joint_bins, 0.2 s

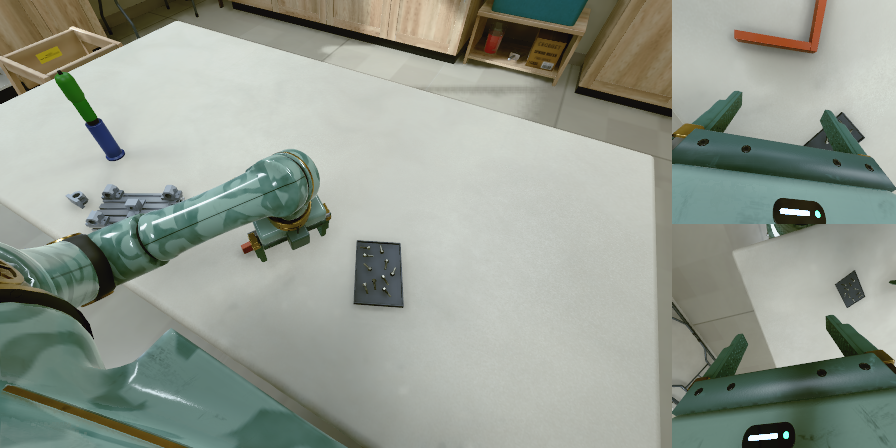R joints 134 45 -91 113 -101 128 -154, 369 -183 468, 1 0 -100, 0 100 0, 110. L joints 23 41 -31 122 84 -137 -29, 399 287 89, 16 17 -97, 84 -54 4, 110. Torso joints 333. Base. Camera 133 38 602, 53 31 -79, 50 -87 0

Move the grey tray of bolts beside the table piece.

128 128 128 128 128 128 128 255 146 107 118 108 139 122 114 255 128 128 128 128
